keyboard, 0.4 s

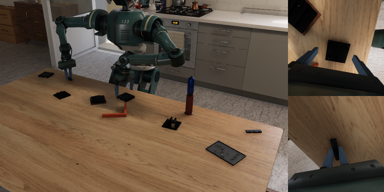R -533 767 1830, 1 100 0, -78 1 -63, 18. L -123 741 1549, -6 100 4, 69 2 72, 110. Base. Camera 1551, 0 45 89, 100 0 0

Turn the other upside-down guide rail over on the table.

R> d20 r48 s29 k5 e3 l8 x18 L> a52 r57 s14 i12 e11 j27 x1
